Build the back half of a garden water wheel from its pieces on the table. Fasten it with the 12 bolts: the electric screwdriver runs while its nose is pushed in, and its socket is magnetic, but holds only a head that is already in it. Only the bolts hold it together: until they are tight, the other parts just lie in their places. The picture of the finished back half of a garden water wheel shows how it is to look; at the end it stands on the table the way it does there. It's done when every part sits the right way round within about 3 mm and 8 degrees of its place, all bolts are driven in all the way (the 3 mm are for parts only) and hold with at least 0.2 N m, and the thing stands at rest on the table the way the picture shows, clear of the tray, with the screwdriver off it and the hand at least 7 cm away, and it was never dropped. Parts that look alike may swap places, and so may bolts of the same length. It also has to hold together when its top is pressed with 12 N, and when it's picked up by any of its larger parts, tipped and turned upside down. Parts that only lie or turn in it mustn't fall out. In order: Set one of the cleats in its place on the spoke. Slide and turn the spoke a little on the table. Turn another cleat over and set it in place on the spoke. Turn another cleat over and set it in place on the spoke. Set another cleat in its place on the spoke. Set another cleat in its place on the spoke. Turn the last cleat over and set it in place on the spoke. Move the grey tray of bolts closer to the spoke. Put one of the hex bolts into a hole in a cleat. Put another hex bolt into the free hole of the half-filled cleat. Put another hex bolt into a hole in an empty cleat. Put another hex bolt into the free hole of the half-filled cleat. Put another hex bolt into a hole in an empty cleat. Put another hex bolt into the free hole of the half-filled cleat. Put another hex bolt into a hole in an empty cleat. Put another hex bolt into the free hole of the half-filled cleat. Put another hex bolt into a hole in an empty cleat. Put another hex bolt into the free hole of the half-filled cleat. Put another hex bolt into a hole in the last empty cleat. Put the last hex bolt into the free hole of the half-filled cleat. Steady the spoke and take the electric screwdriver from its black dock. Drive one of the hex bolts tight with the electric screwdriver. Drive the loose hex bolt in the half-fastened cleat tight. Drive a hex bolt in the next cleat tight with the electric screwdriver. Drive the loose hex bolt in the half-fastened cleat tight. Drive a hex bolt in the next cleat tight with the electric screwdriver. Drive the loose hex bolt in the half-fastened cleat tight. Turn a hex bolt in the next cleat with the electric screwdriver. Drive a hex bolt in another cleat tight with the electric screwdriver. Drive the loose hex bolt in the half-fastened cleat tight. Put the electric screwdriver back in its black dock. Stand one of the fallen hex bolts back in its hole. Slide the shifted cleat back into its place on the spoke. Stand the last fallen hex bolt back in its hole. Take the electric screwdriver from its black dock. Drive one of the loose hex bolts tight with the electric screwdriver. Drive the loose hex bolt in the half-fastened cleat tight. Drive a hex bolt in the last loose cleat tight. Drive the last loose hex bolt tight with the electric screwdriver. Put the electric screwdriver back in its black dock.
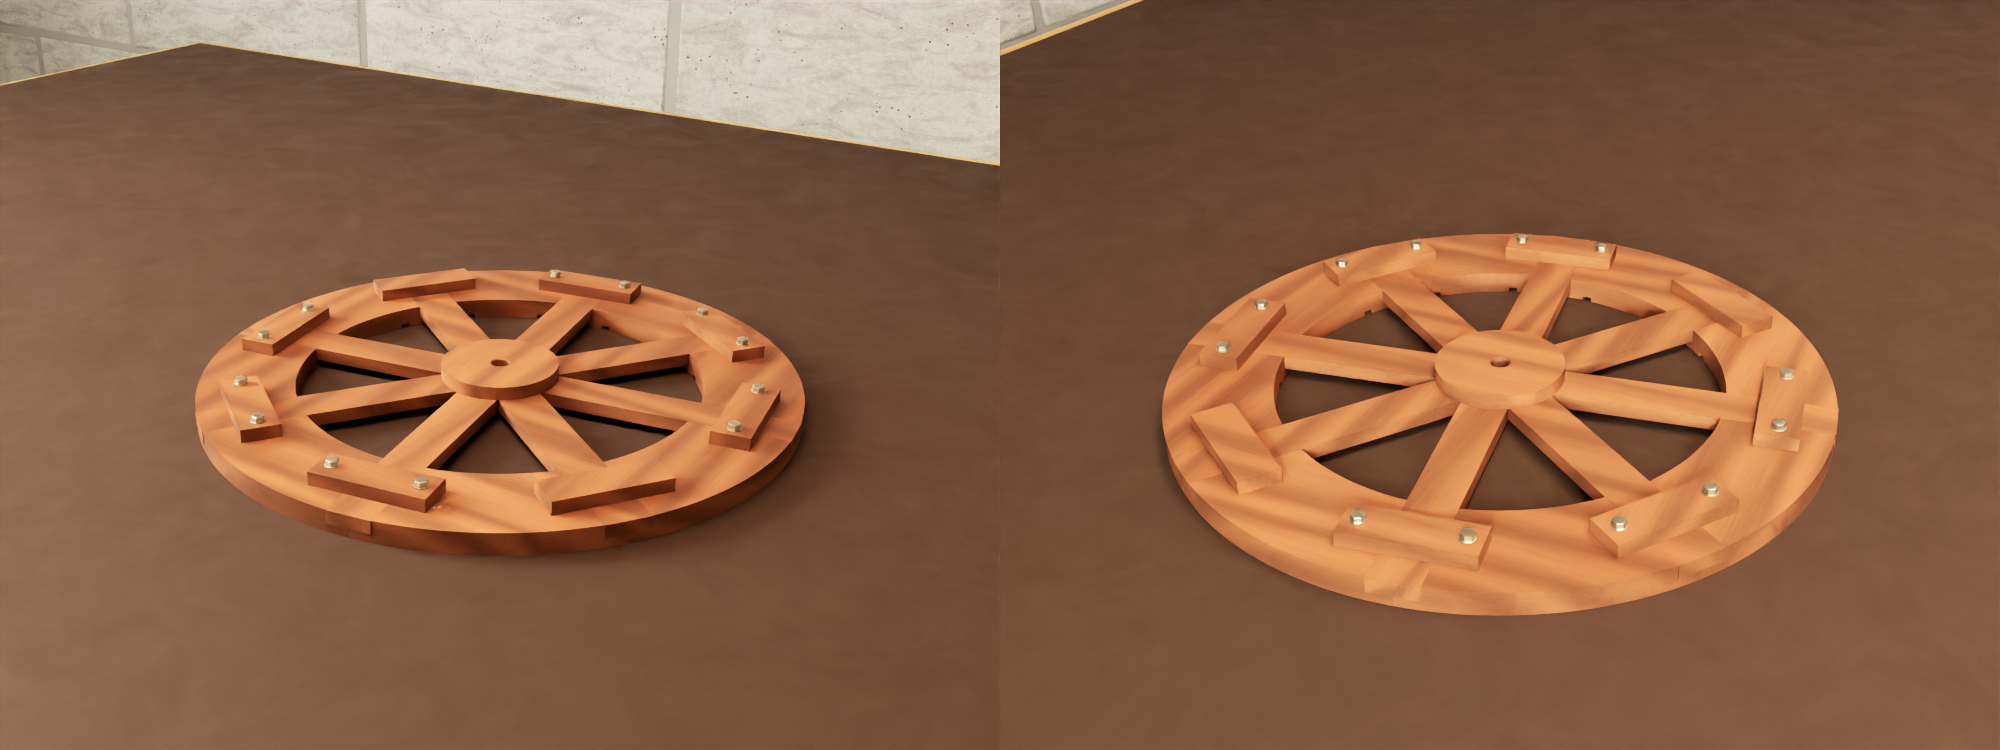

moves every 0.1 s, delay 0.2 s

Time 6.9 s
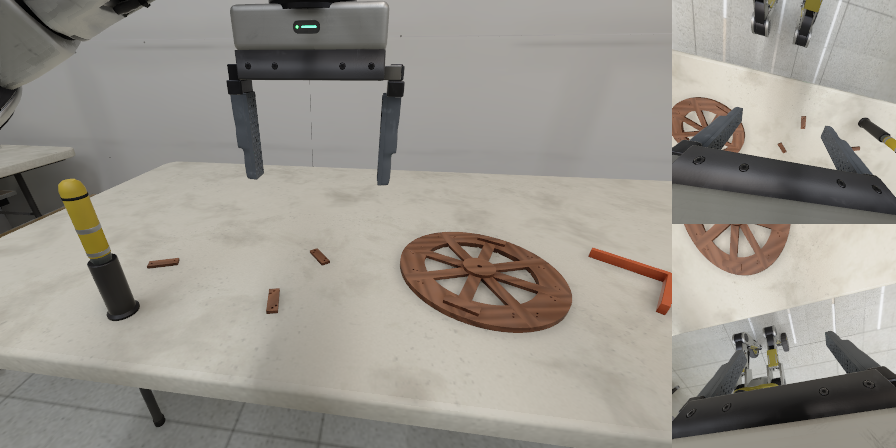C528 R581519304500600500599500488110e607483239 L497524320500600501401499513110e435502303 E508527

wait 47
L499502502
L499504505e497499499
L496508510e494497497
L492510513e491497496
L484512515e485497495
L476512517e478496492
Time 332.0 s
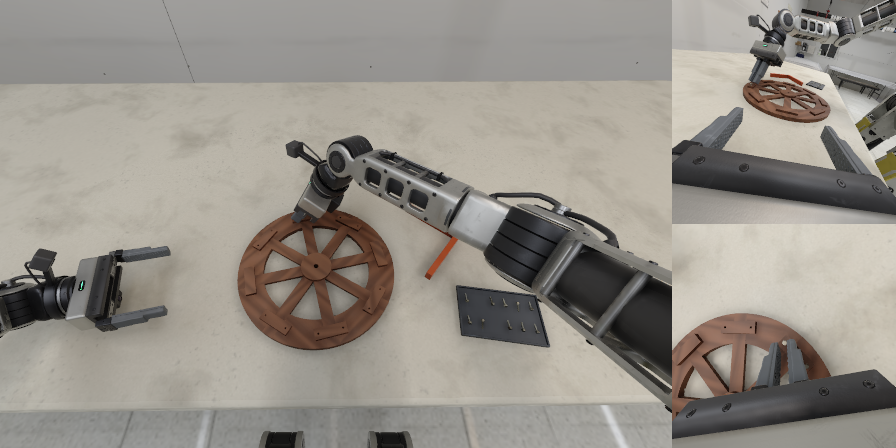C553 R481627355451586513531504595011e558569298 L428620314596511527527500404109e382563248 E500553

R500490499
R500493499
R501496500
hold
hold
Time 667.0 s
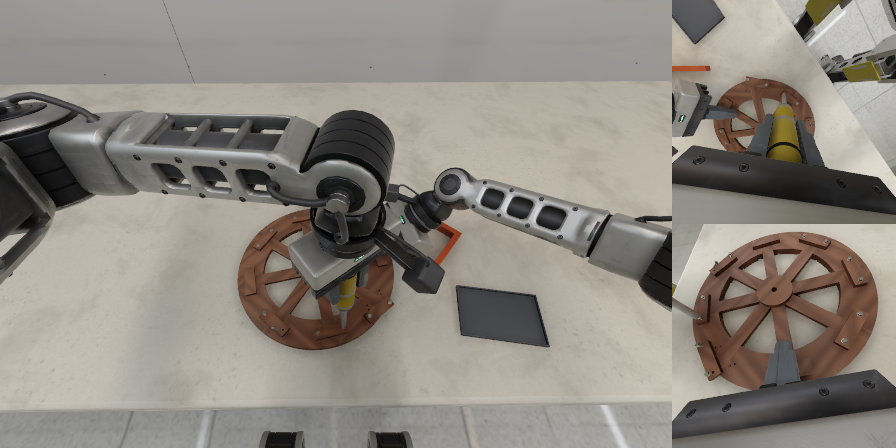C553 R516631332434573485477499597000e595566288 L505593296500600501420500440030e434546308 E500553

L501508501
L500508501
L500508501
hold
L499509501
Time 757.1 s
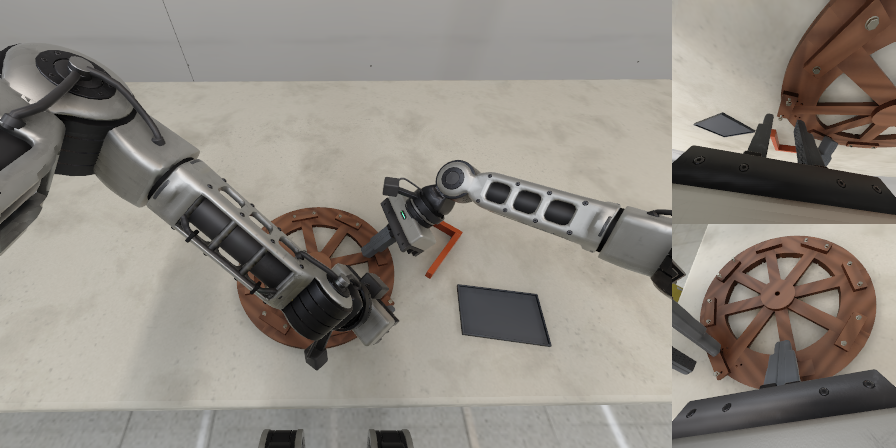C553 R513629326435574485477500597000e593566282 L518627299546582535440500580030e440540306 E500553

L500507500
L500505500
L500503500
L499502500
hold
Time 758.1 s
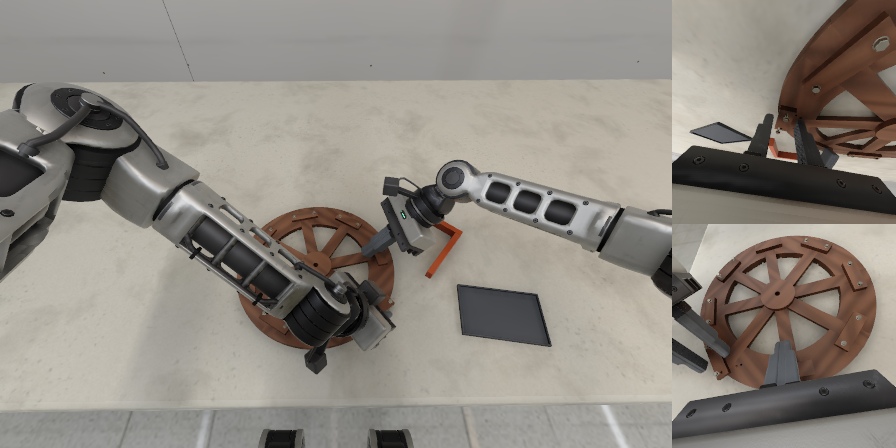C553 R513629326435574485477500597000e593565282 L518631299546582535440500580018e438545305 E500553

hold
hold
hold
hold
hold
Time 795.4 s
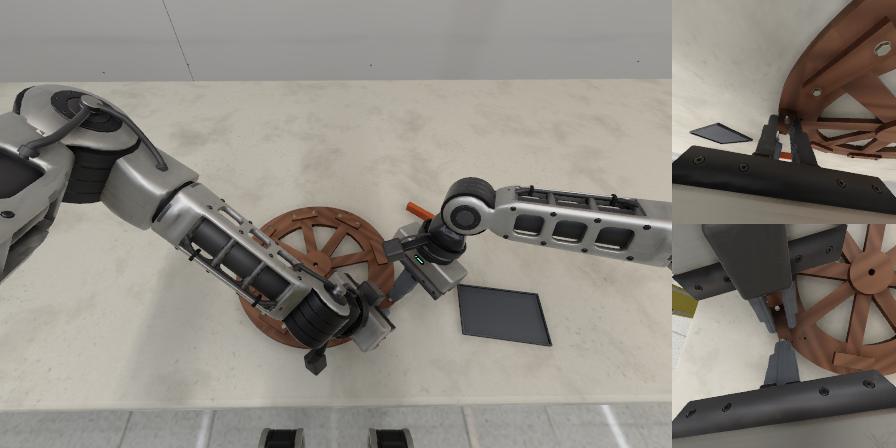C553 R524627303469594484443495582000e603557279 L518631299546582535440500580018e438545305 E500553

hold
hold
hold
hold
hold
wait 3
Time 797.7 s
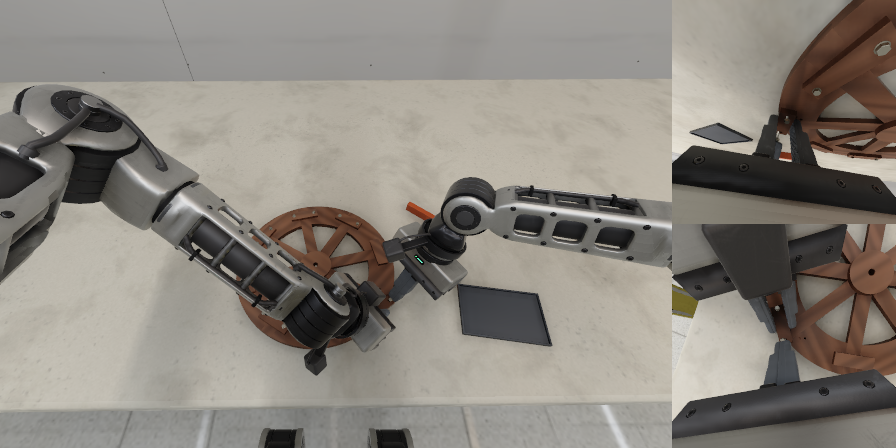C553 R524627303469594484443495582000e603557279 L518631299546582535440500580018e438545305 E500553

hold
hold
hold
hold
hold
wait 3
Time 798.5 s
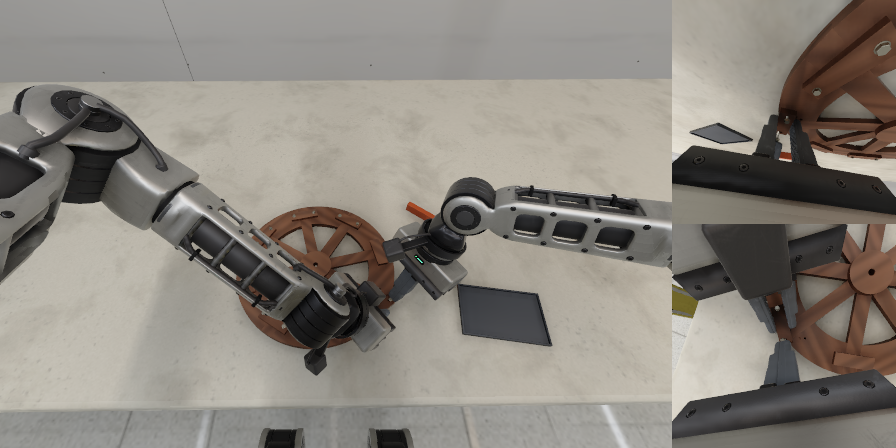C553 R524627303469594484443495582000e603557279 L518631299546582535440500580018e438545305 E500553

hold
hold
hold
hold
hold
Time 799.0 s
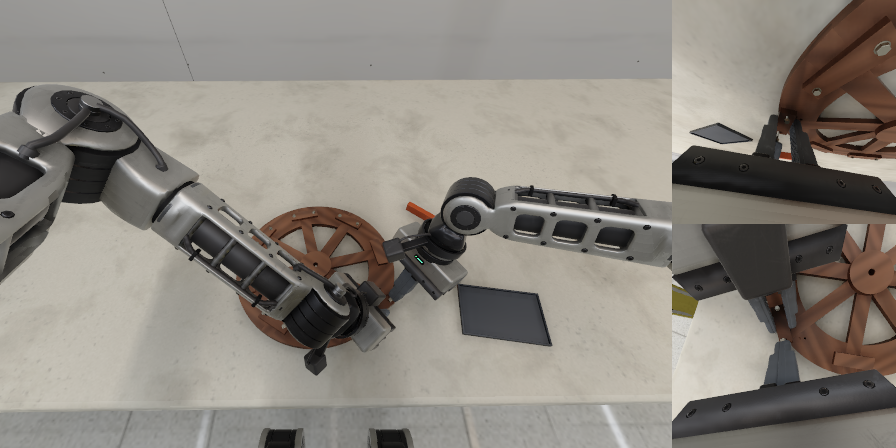C553 R524627303469594484443495582000e603557279 L518631299546582535440500580018e438545305 E500553

hold
hold
hold
hold
hold
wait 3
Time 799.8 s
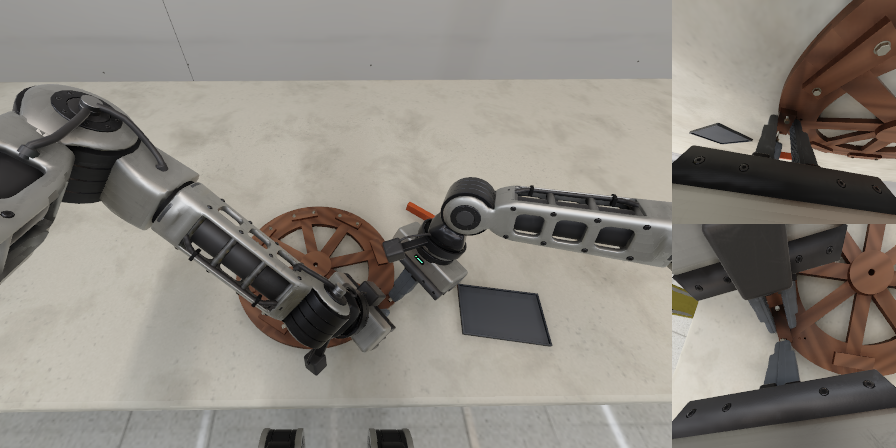C553 R524627303469594484443495582000e603557279 L518631299546582535440500580018e438545305 E500553

hold
hold
hold
hold
hold
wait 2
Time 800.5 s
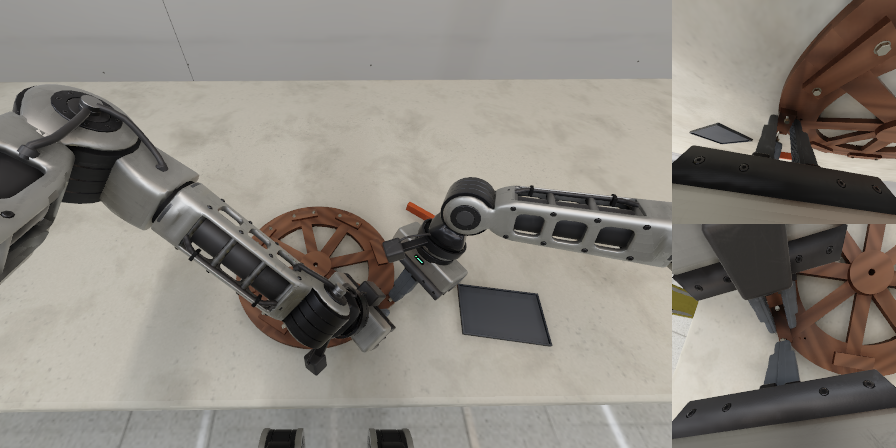C553 R524627303469594484443495582000e603557279 L518631299546582535440500580018e438545305 E500553

hold
hold
hold
hold
hold
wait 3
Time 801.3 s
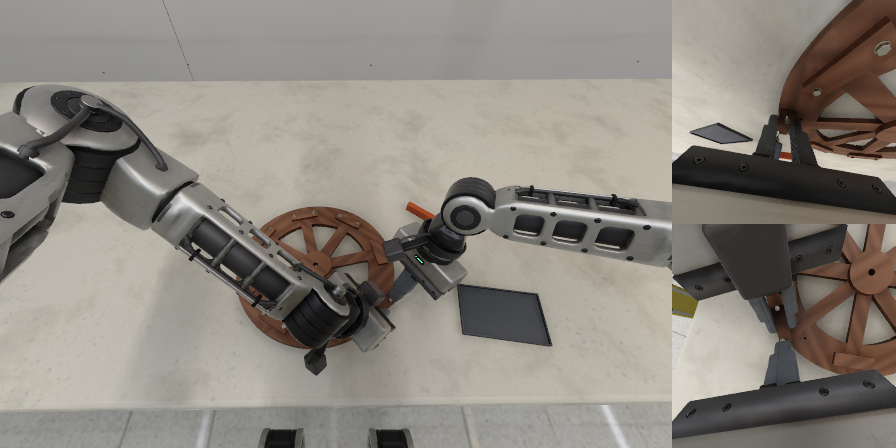C553 R524627303469594484443495582000e603557279 L518631299546582535440500580018e438545305 E500553

hold
hold
hold
hold
hold
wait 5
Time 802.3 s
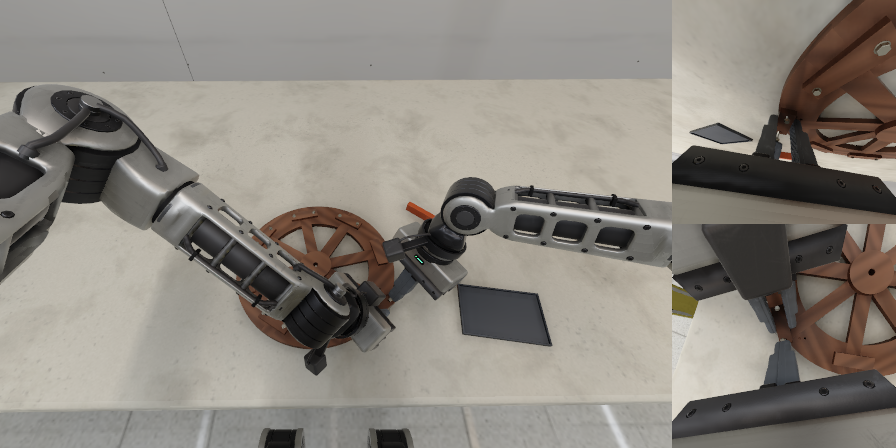C553 R524627303469594484443495582000e603557279 L518631299546582535440500580018e438545305 E500553

hold
hold
hold
hold
hold
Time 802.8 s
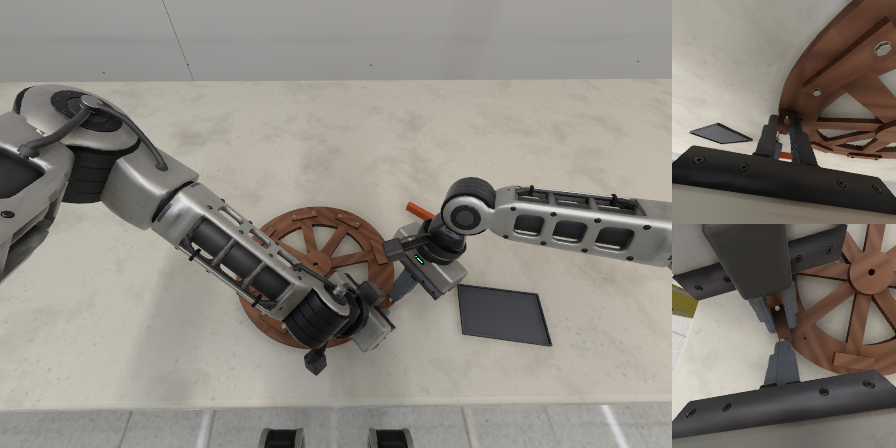C553 R524627303469594484443495582000e603557279 L518631299546582535440500580018e438545305 E500553

hold
hold
hold
hold
hold
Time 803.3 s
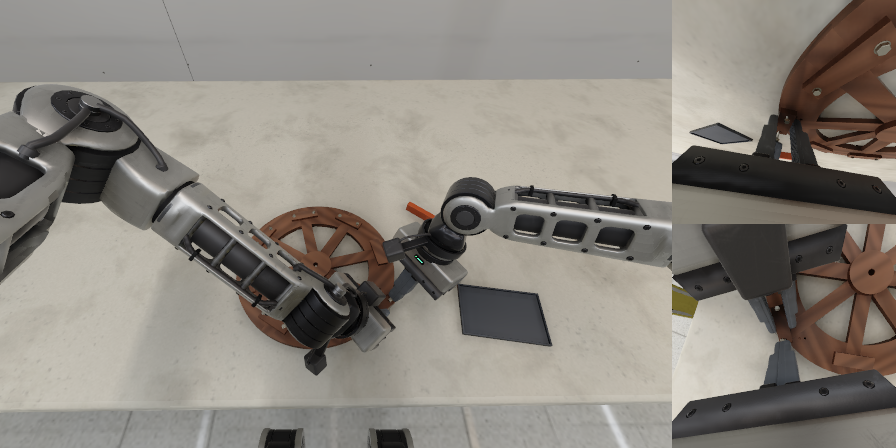C553 R524627303469594484443495582000e603557279 L518631299546582535440500580018e438545305 E500553

hold
hold
hold
hold
hold
hold
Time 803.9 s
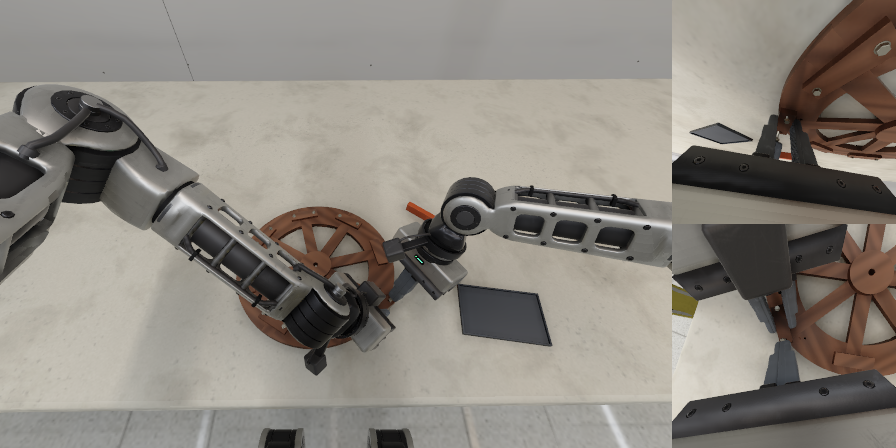C553 R524627303469594484443495582000e603557279 L518631299546582535440500580018e438545305 E500553

hold
hold
hold
hold
hold
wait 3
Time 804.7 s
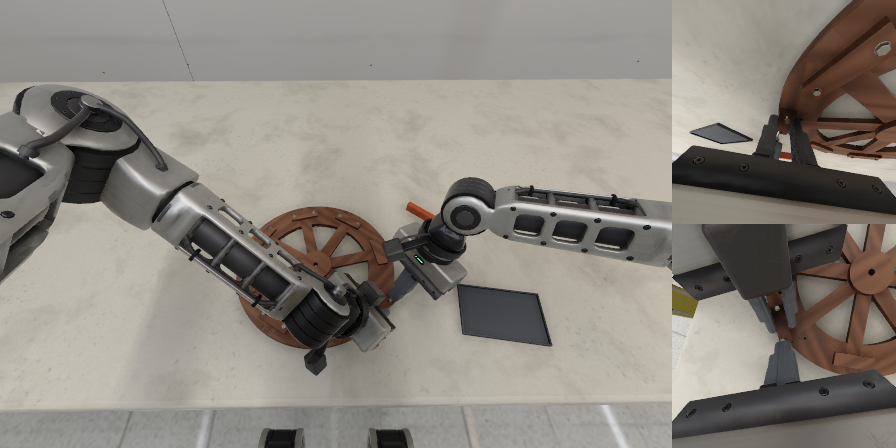C553 R524627303469594484443495582000e603557279 L518631299546582535440500580018e438545305 E500553

hold
hold
hold
hold
hold
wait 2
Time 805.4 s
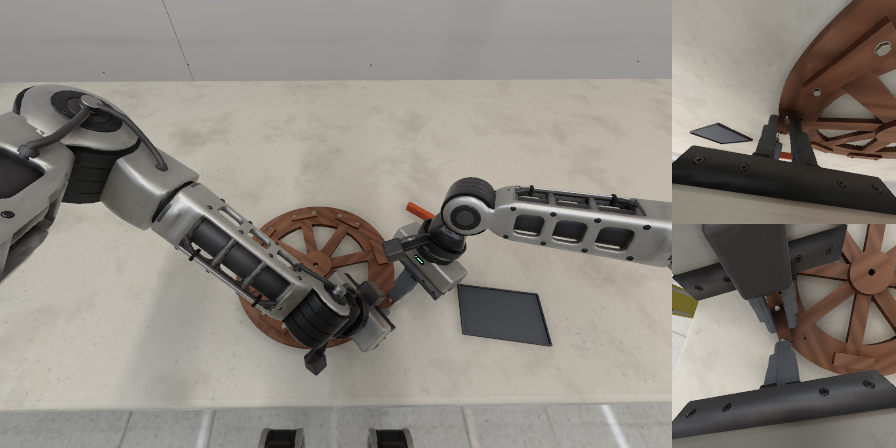C553 R524627303469594484443495582000e603557279 L518631299546582535440500580018e438545305 E500553

hold
hold
hold
hold
hold
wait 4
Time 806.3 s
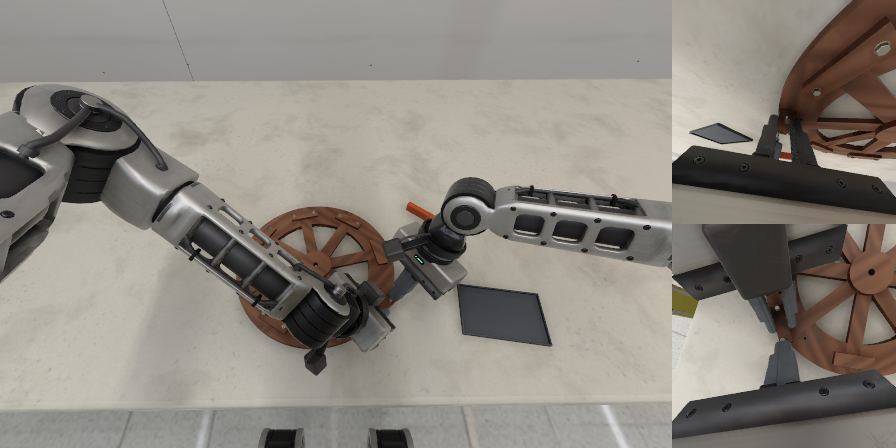C553 R524627303469594484443495582000e603557279 L518631299546582535440500580018e438545305 E500553

hold
hold
hold
hold
hold
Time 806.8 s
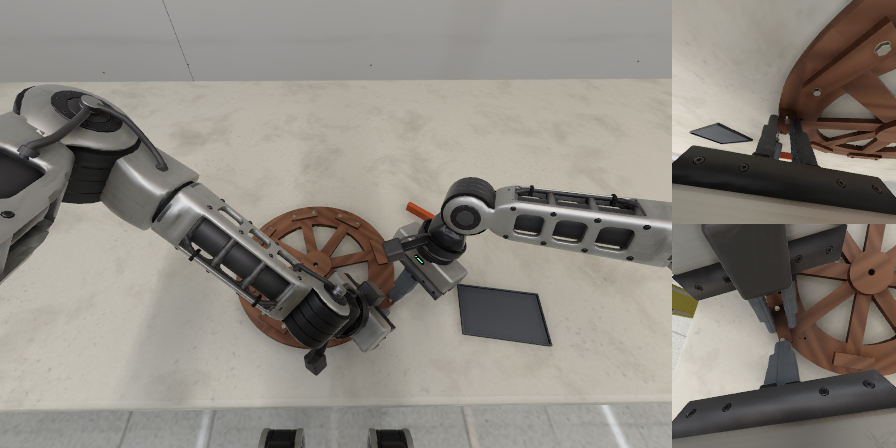C553 R524627303469594484443495582000e603557279 L518631299546582535440500580018e438545305 E500553

hold
hold
hold
hold
hold
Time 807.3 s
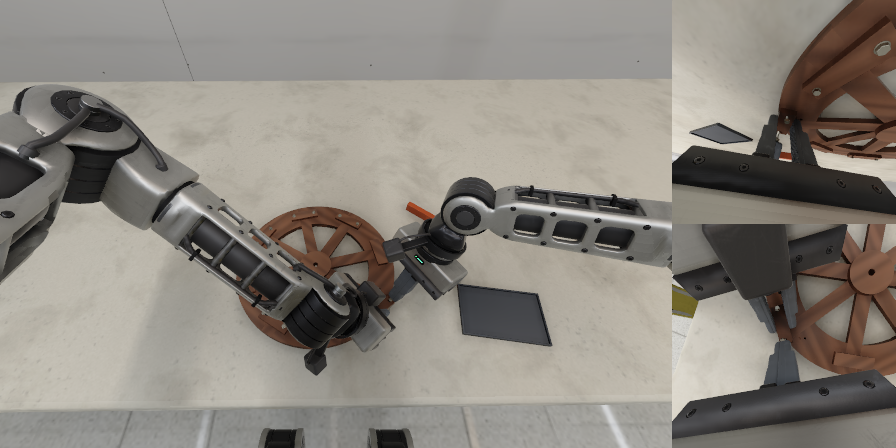C553 R524627303469594484443495582000e603557279 L518631299546582535440500580018e438545305 E500553

hold
hold
hold
hold
hold
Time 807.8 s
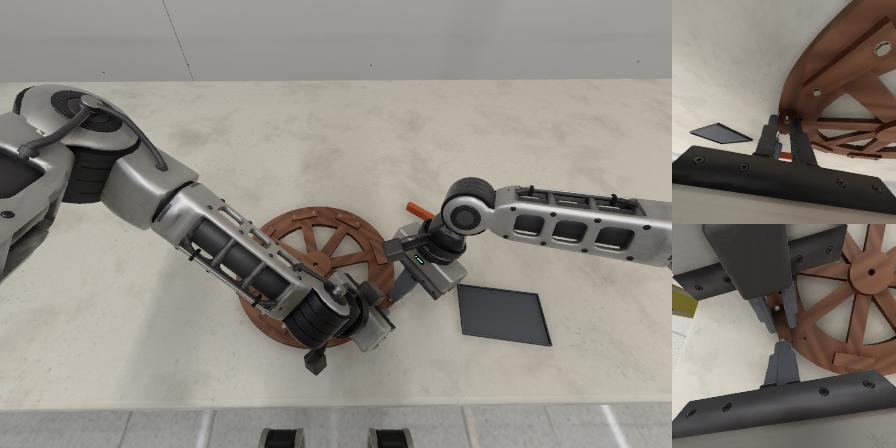C553 R524627303469594484443495582000e603557279 L518631299546582535440500580018e438545305 E500553

hold
hold
hold
hold
hold
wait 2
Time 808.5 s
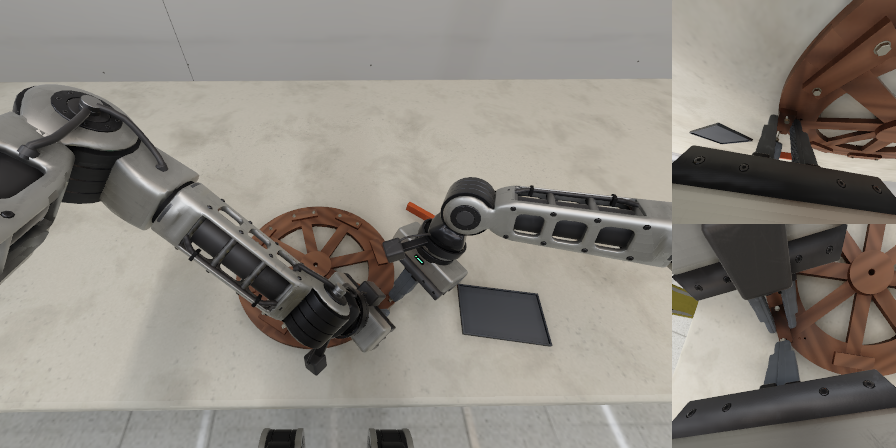C553 R524627303469594484443495582000e603557279 L518631299546582535440500580018e438545305 E500553

hold
hold
hold
hold
hold
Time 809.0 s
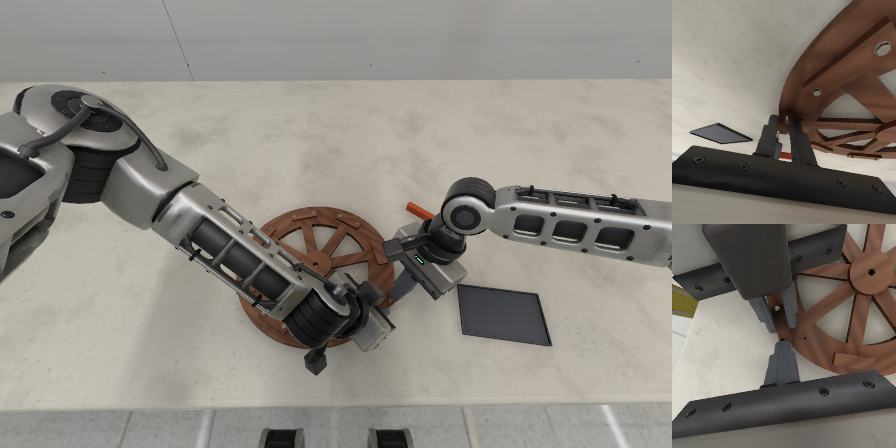C553 R524627303469594484443495582000e603557279 L518631299546582535440500580018e438545305 E500553

hold
hold
hold
hold
hold
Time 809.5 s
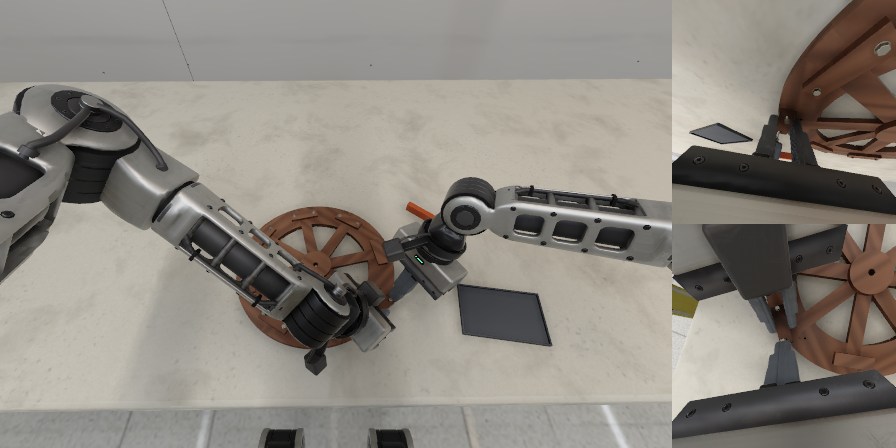C553 R524627303469594484443495582000e603557279 L518631299546582535440500580018e438545305 E500553

hold
hold
hold
hold
hold
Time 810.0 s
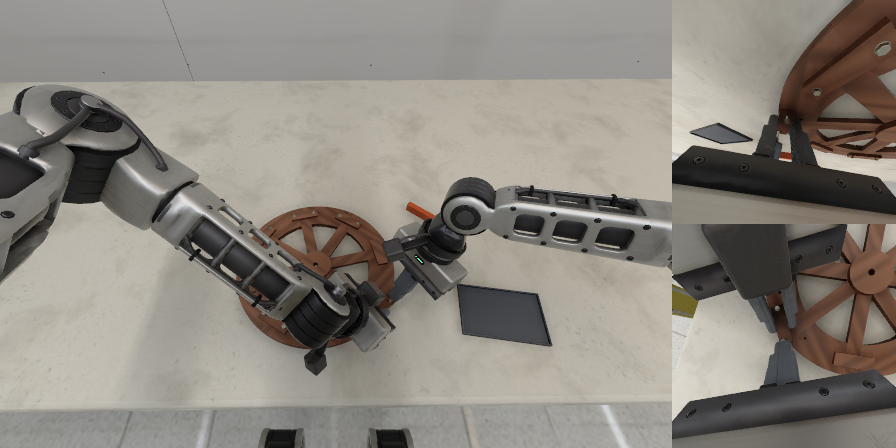C553 R524627303469594484443495582000e603557279 L518631299546582535440500580018e438545305 E500553

hold
R500499500
R500497500
R500495500
R501492500
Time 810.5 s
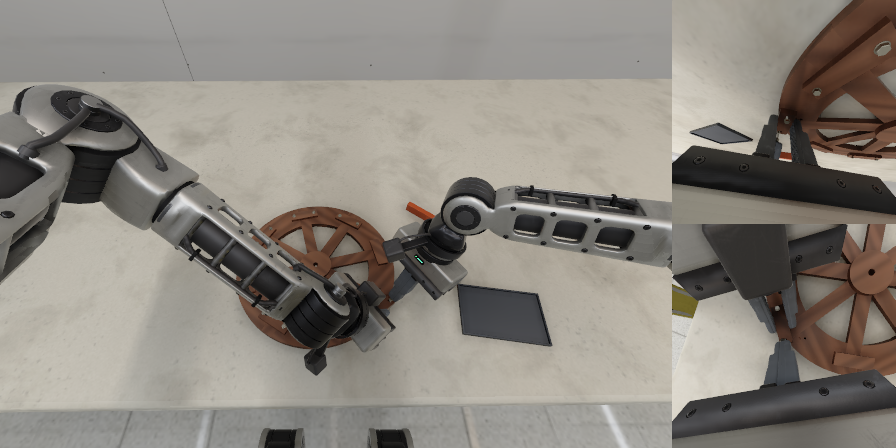C553 R524627303469594484443495582000e603556279 L518631299546582535440500580018e438545305 E500553

R502490501
R502488503
R500487505499502501500
R497489509498504504500
R494492514498506505500
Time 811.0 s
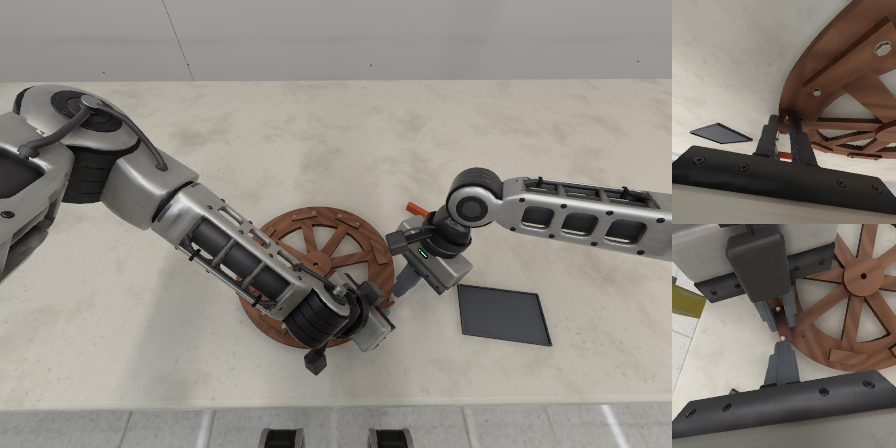C553 R525621304468593484444495583000e604554279 L518631299546582535440500580018e438545305 E500553

R489497520497508507500
R485502525496510509500
R485506527495511510500
R485509527494511511500
R486511525493511510500
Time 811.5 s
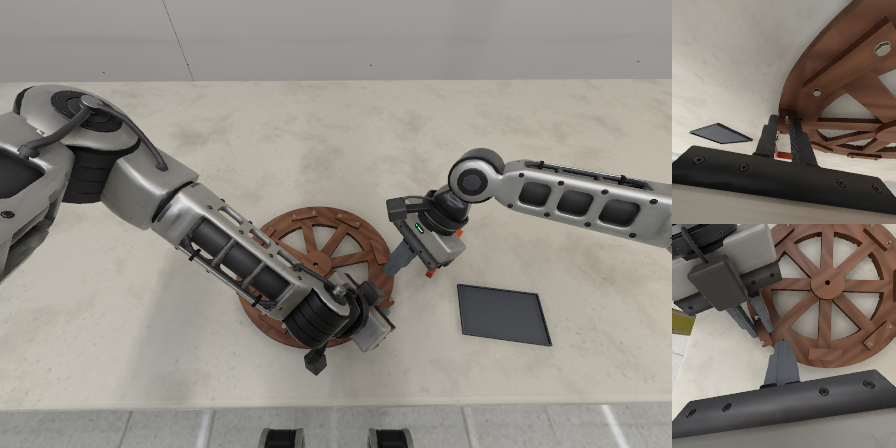C553 R519619314455588484457494590000e601557281 L518631299546582535440500580018e438545305 E500553

R488512522494510509500
R490512518495508508500
R493511512496506506500
R496508508498504504500
R498506503499502502500
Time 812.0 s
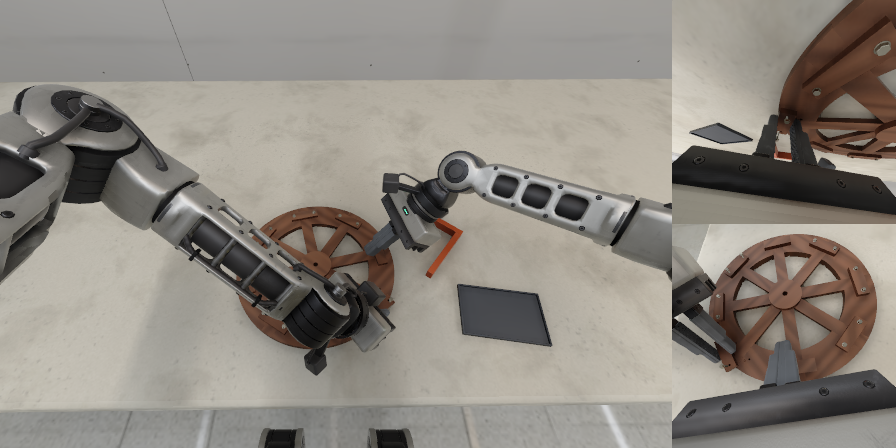C553 R513626326437576484475499597000e593565282 L518631299546582535440500580018e438545304 E500553

R500504501
hold
hold
hold
hold
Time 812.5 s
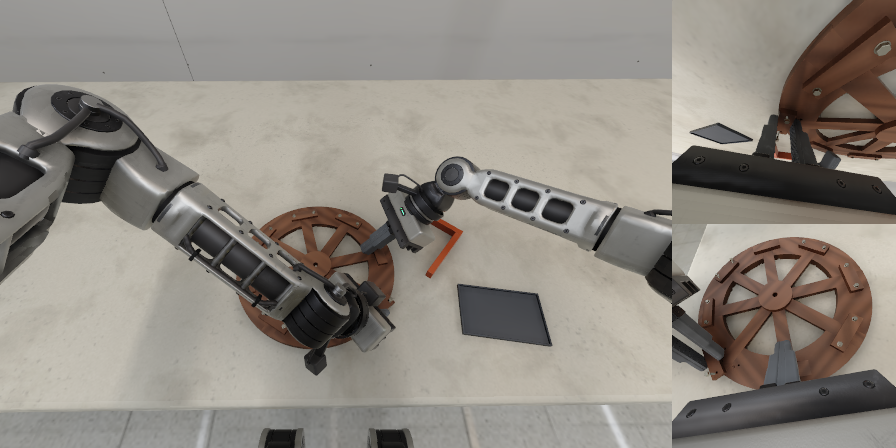C553 R512628327435574485477500597000e592566282 L518631299546582535440500580018e438545305 E500553

hold
hold
hold
hold
hold
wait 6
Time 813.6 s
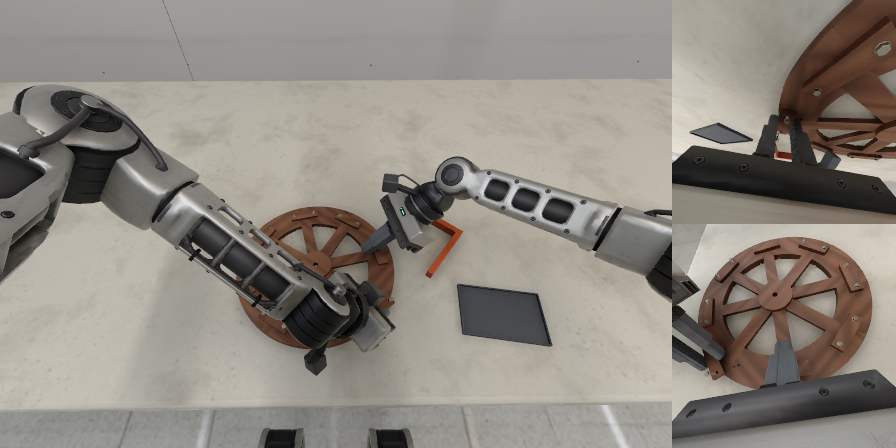C553 R512628327435574485477500597000e592566282 L518631299546582535440500580018e438545305 E500553

hold
hold
hold
hold
hold
